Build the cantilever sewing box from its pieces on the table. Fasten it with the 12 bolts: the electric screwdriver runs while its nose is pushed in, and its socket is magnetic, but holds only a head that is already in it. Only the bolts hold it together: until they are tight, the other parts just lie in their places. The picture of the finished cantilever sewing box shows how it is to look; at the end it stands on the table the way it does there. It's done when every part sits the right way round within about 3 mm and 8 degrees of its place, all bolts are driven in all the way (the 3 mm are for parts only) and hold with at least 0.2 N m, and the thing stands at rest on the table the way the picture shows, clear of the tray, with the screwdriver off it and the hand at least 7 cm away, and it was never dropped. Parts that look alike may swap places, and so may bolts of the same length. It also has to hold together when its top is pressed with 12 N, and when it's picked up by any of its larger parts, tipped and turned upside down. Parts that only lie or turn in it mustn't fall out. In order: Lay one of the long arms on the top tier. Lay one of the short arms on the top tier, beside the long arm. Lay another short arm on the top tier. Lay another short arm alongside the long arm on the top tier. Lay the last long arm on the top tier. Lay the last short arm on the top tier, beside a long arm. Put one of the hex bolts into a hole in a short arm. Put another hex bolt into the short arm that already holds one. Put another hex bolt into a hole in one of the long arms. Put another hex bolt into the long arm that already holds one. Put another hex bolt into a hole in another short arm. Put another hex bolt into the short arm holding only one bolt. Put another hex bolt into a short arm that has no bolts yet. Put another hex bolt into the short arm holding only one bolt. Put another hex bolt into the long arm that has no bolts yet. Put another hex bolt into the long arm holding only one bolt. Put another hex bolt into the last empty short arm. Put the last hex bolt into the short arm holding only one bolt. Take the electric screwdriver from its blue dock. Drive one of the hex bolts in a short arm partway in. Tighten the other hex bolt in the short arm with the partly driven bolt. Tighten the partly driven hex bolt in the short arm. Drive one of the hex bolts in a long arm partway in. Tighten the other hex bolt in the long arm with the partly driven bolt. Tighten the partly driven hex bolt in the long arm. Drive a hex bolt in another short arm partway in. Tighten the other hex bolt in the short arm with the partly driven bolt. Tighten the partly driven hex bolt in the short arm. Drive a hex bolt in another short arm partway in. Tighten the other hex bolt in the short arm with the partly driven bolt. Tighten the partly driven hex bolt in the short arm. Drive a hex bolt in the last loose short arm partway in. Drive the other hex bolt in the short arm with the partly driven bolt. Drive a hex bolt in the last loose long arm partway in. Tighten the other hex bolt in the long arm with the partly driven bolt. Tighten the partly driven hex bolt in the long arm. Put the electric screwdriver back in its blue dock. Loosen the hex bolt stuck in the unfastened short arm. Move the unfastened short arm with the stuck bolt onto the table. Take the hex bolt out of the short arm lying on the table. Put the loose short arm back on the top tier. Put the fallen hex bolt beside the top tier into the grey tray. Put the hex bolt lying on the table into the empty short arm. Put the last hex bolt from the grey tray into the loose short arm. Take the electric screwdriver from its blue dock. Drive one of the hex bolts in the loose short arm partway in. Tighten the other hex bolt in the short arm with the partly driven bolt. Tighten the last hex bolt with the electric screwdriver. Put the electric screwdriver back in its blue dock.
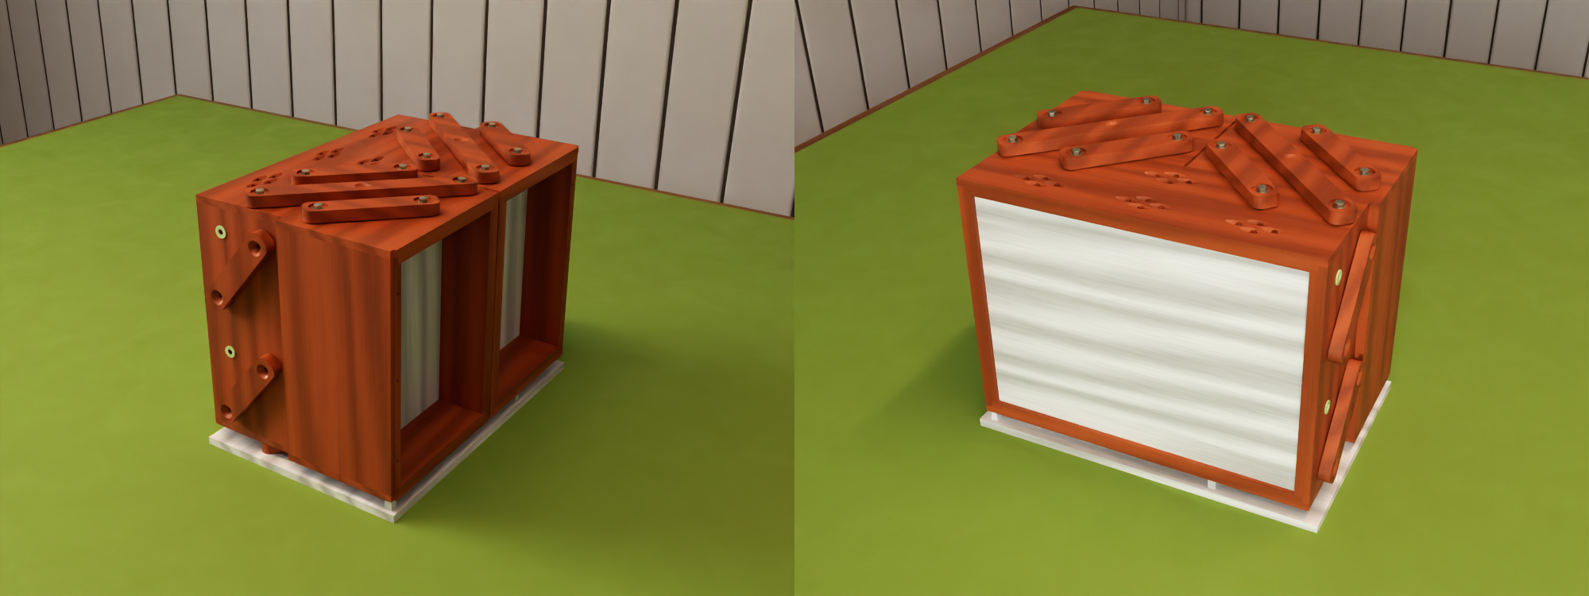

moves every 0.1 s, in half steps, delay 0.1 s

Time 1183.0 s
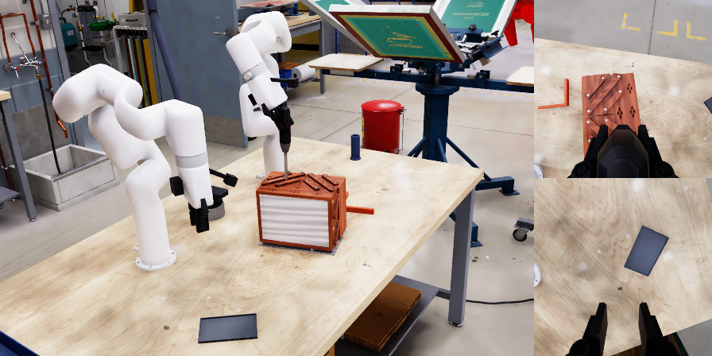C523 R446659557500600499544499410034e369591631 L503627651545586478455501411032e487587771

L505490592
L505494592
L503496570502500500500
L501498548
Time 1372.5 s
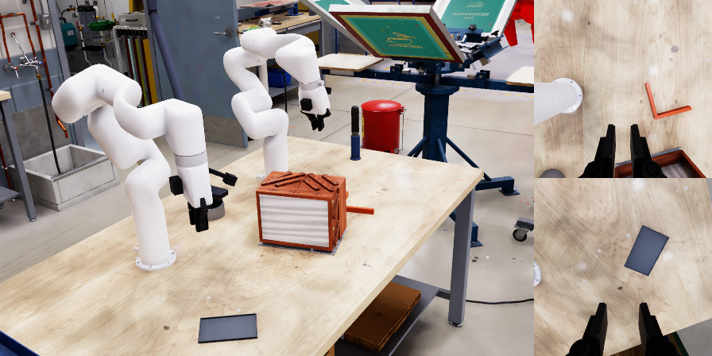C523 R446658557500600499544499410034e369591631 L532657729514597519579501439016e466605806

L444512397489516509500
L444510395489518509500
L442512397489518509500
L444514397489516509500
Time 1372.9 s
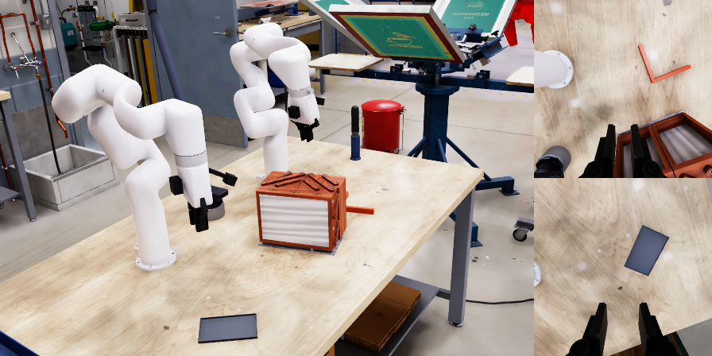C523 R446658557500600499544499410034e369591631 L520659708510599512572501431016e473598800

L444514399489516509500
L444518395491518511500
L448520400491516511500
L451526406493514509500
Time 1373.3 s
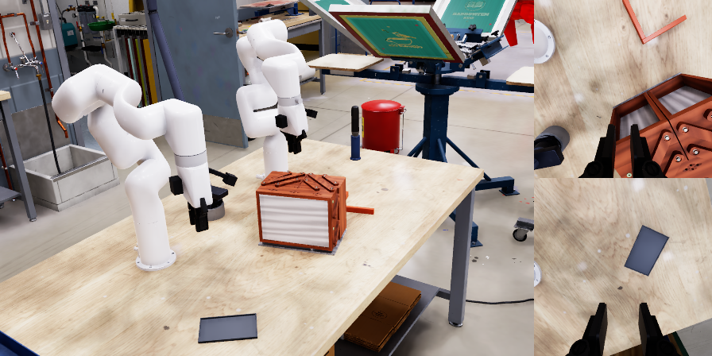C523 R446658557500600499544499410034e369591631 L509662688505600505563501423016e480591788

L461528429493512507500
L478530462
L492524485
hold
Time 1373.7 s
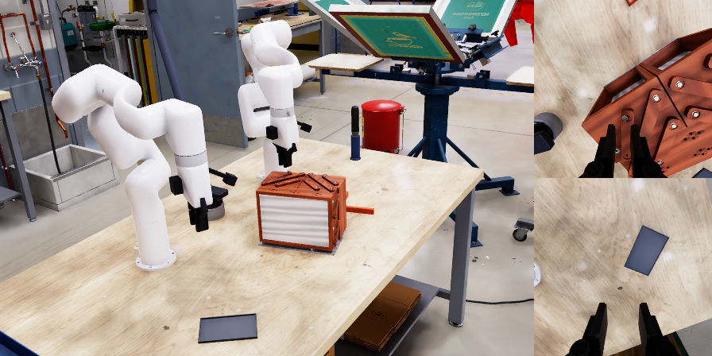C523 R446658557500600499544499410034e369591631 L502668674500600502557501418016e485588777

hold
hold
hold
hold
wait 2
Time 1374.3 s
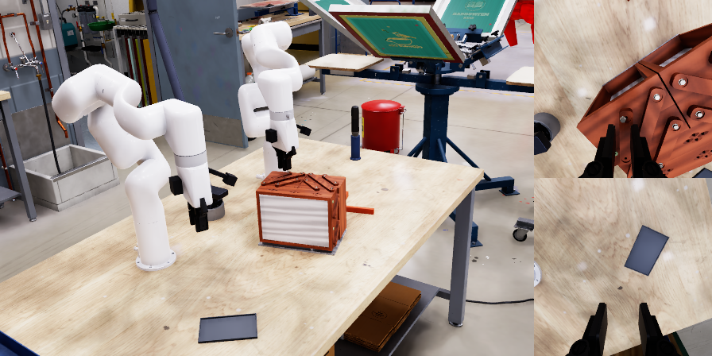C523 R446658557500600499544499410034e369591631 L501669673500600501557501418016e485588777

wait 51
L500502500500500500496
L500506500
L500512500
L500512500
L500510500
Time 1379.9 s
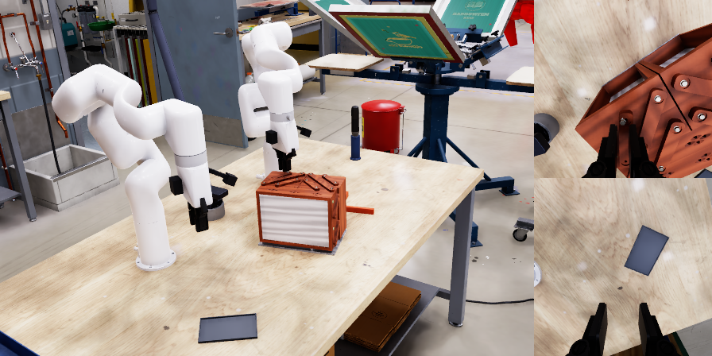C523 R446658557500600499544499410034e369591631 L501671673500600501557501418012e485588777

L500508502
L500508502
L500506500
L500504498
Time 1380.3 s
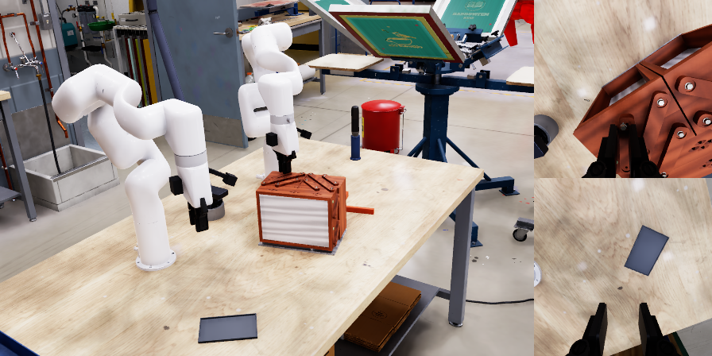C523 R446658557500600499544499410034e369591631 L501672673500600501557501418012e485588776

L500506500
hold
hold
hold
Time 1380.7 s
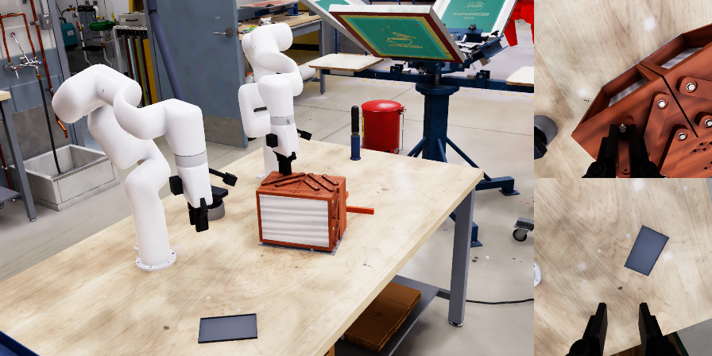C523 R446658557500600499544499410034e369591631 L501673673500600501557501418012e485588776

hold
hold
hold
hold
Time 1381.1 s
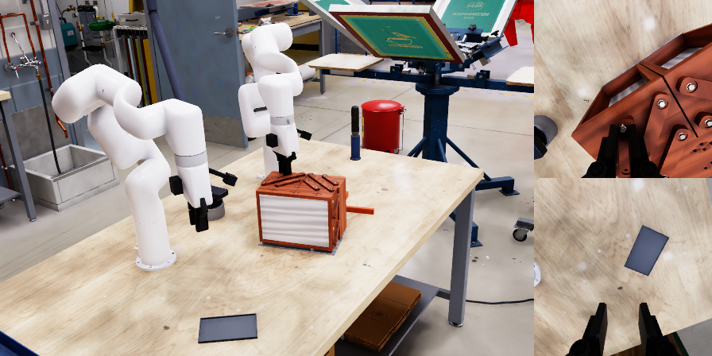C523 R446658557500600499544499410034e369591631 L501673673500600501557501418012e485588776

hold
hold
hold
hold
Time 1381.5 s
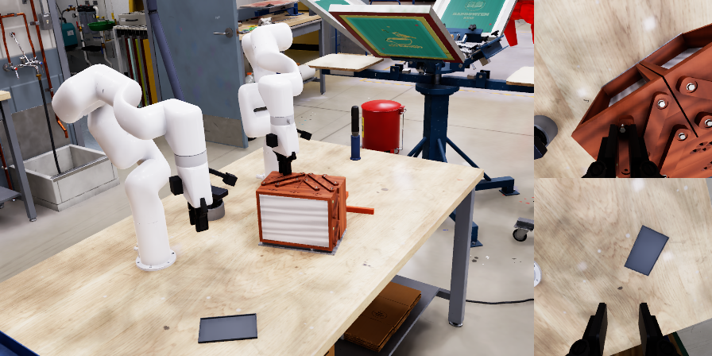C523 R446658557500600499544499410034e369591631 L501673673500600501557501418012e485588776

hold
hold
hold
hold
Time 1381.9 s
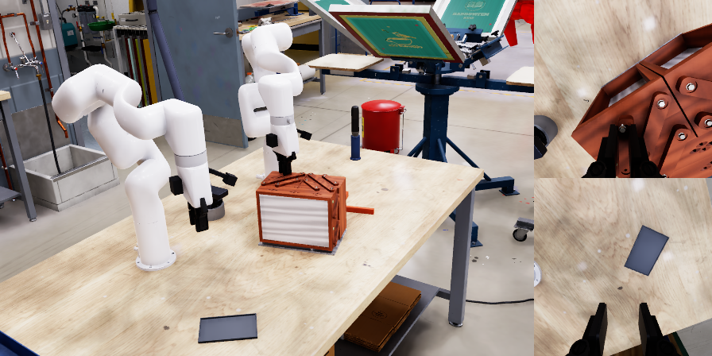C523 R446658557500600499544499410034e369591631 L501673673500600501557501418012e485588776

hold
hold
L500500500500500500488
hold
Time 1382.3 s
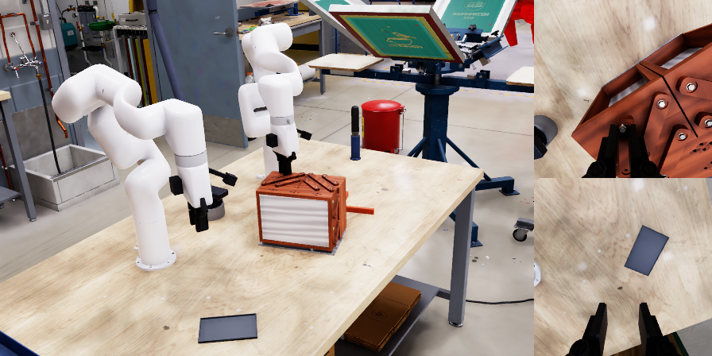C523 R446658557500600499544499410034e369591631 L501673673500600501557501418012e485588776

hold
hold
hold
hold
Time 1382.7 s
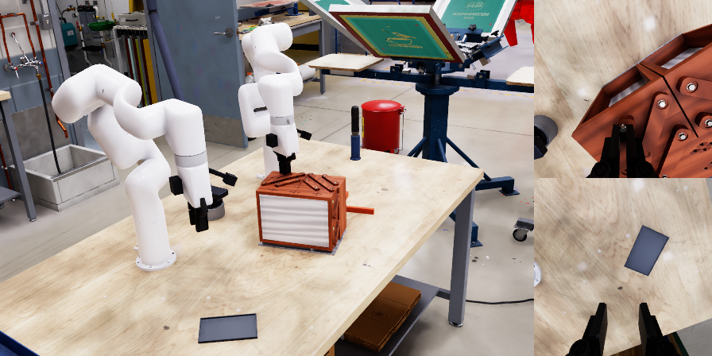C523 R446658557500600499544499410034e369591631 L501673673500600501557501418007e485588776

hold
hold
hold
hold
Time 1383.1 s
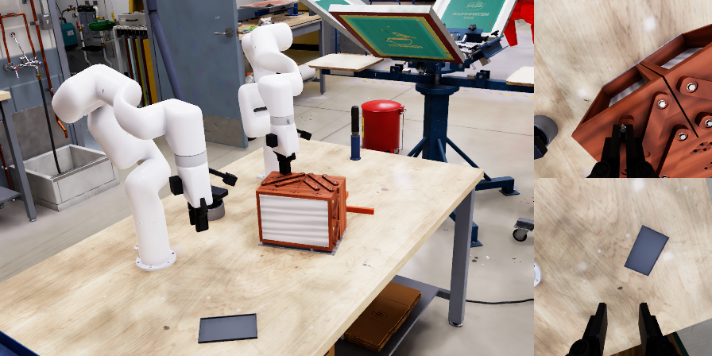C523 R446658557500600499544499410034e369591631 L501673673500600501557501418006e485588776

hold
hold
hold
hold
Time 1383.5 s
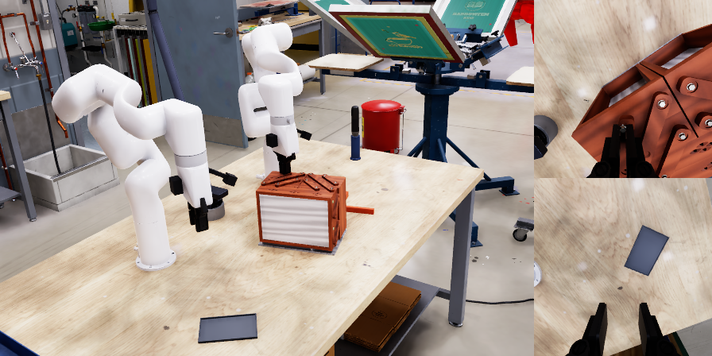C523 R446658557500600499544499410034e369591631 L501673673500600501557501418006e485588776

hold
hold
hold
hold
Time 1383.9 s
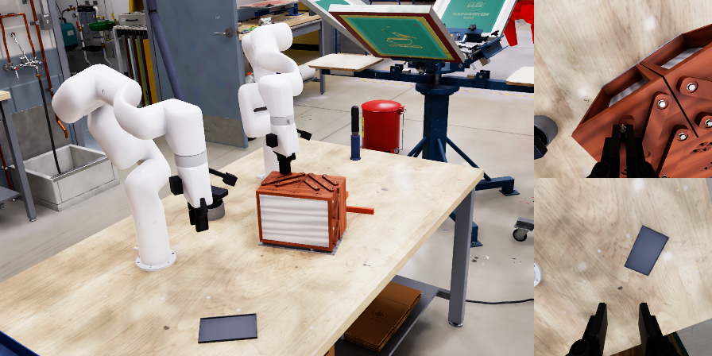C523 R446658557500600499544499410034e369591631 L501673673500600501557501418006e485588776

hold
hold
hold
hold
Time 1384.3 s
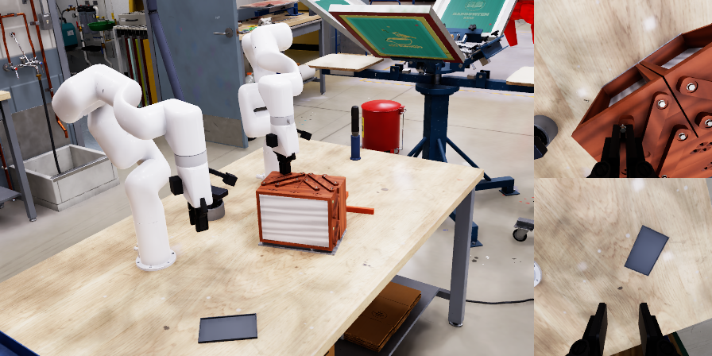C523 R446658557500600499544499410034e369591631 L501673673500600501557501418006e485588776

hold
L500498500
hold
L500496498
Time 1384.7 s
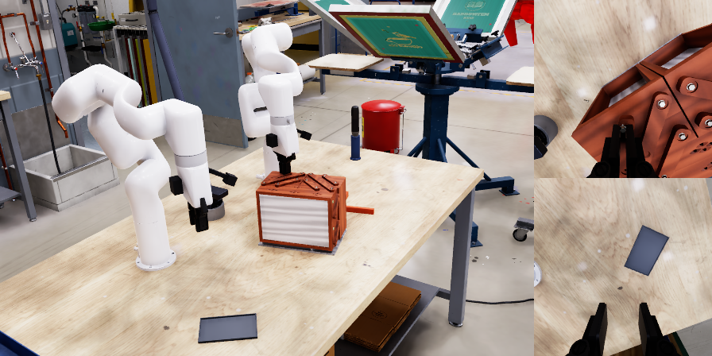C523 R446658557500600499544499410034e369591631 L501673673500600501557501418006e485588776

L500500500
hold
hold
hold
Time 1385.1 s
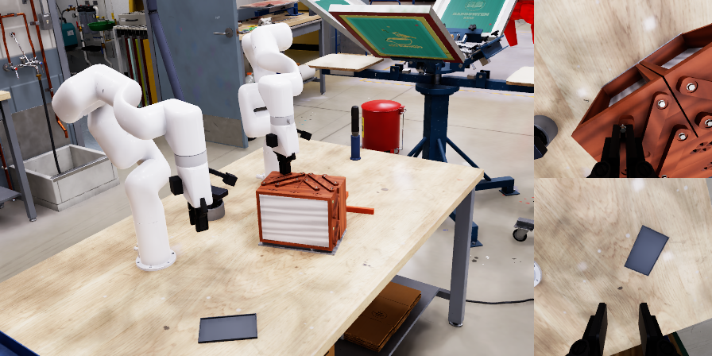C523 R446658557500600499544499410034e369591631 L501673673500600501557501418006e485588776

hold
hold
hold
hold
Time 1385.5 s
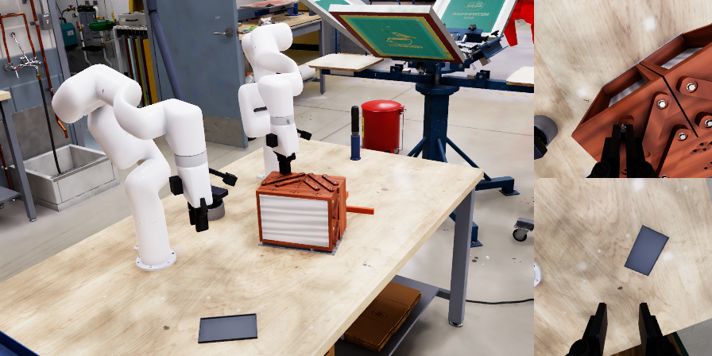C523 R446658557500600499544499410034e369591631 L501673673500600501557501418006e485588776

hold
hold
hold
hold
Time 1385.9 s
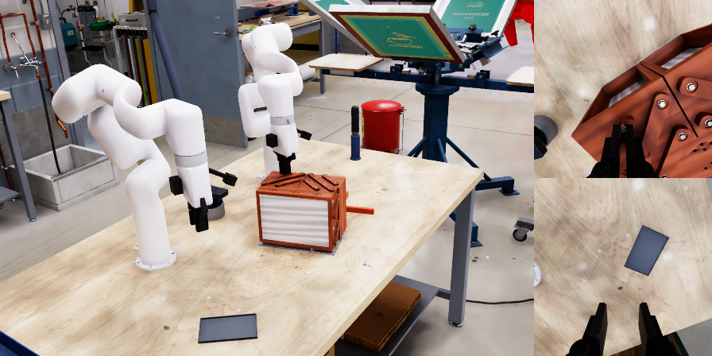C523 R446658557500600499544499410034e369591631 L501673673500600501557501418006e485588776

hold
hold
hold
hold
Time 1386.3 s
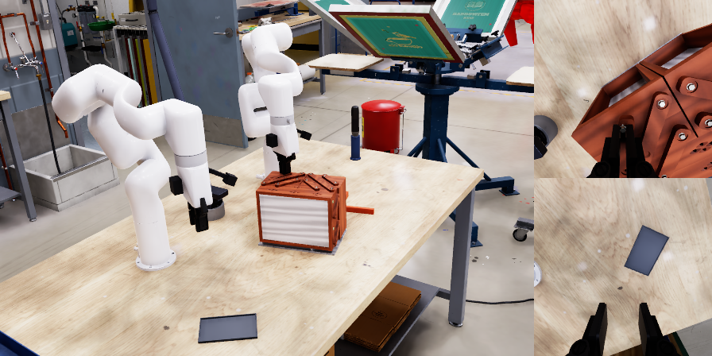C523 R446658557500600499544499410034e369591631 L501673673500600501557501418006e485588776

hold
hold
hold
hold
